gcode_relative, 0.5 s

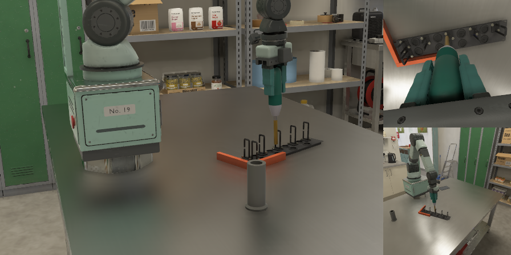R 425 -101 182, 4 2 -100, 92 38 5, 36. Camera -203 -1332 449, 29 92 -26, 95 -31 -3

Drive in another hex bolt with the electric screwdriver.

G91 G1 X-2.6 Y5.4 Z-3.1 A0.0 B0.0 C0.0 S26.0
